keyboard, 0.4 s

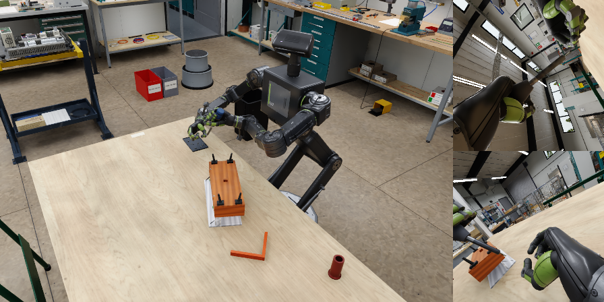R -117 992 1575, 44 27 -85, -85 -17 -50, 1, tips 17 35 106, 18 59 107, 7 43 74, -10 40 66, -21 39 60. L -83 844 1483, -80 -5 -59, 56 27 -78, 0, tips 16 -43 124, 17 -53 123, 6 -42 79, -10 -38 76, -23 -36 73. Base. Camera 1103, 1 56 83, 100 -2 0

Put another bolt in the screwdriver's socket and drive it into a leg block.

R> a63 r3 w39 i10 e2 j6 x1 L> d6 r39 s70 k5 e2 l11
